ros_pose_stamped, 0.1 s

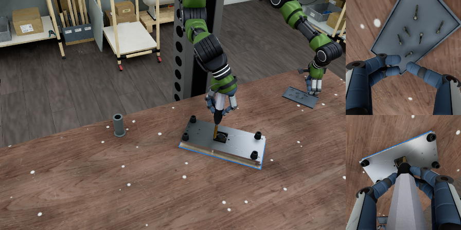R 515 -419 955, 1 0 -100, -94 -34 -1, 18, tips 0 -16 145, 12 20 146, -12 18 146. L 537 156 787, 16 -12 -98, -77 60 -21, 9, tips 0 13 129, 12 -13 131, -12 -12 131. Base. Camera 1071 -1044 1683, -59 44 -68, 59 81 2
right_pose: {position: {x: 0.5146, y: -0.4188, z: 0.9553}, orientation: {x: -0.818, y: 0.575, z: -0.005, w: 0.003}}
right_gripper: {position: 0.0185}
right_thumb: {thumb_x: 0.0000, thumb_y: -0.0164, thumb_z: 0.1446}
right_index: {index_x: 0.0115, index_y: 0.0200, index_z: 0.1457}
right_middle: {middle_x: -0.0115, middle_y: 0.0182, middle_z: 0.1456}
left_pose: {position: {x: 0.5374, y: 0.1563, z: 0.7870}, orientation: {x: -0.436, y: 0.894, z: -0.092, w: 0.048}}
left_gripper: {position: 0.0087}
left_thumb: {thumb_x: 0.0000, thumb_y: 0.0133, thumb_z: 0.1293}
left_index: {index_x: 0.0115, index_y: -0.0126, index_z: 0.1305}
left_middle: {middle_x: -0.0115, middle_y: -0.0125, middle_z: 0.1310}
base: {forward: 0.0000, left: 0.0000, turn_left: 0.000}

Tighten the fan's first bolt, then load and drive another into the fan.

right_pose: {position: {x: 0.5145, y: -0.4187, z: 0.9545}, orientation: {x: -0.818, y: 0.575, z: -0.006, w: 0.003}}
right_gripper: {position: 0.0038}
right_thumb: {thumb_x: 0.0000, thumb_y: 0.0114, thumb_z: 0.1305}
right_index: {index_x: 0.0115, index_y: -0.0047, index_z: 0.1349}
right_middle: {middle_x: -0.0115, middle_y: -0.0052, middle_z: 0.1357}
left_pose: {position: {x: 0.5375, y: 0.1562, z: 0.7871}, orientation: {x: -0.436, y: 0.894, z: -0.092, w: 0.048}}
left_gripper: {position: 0.0083}
left_thumb: {thumb_x: 0.0000, thumb_y: 0.0131, thumb_z: 0.1300}
left_index: {index_x: 0.0115, index_y: -0.0121, index_z: 0.1305}
left_middle: {middle_x: -0.0115, middle_y: -0.0126, middle_z: 0.1309}
base: {forward: 0.0000, left: 0.0002, turn_left: 0.000}
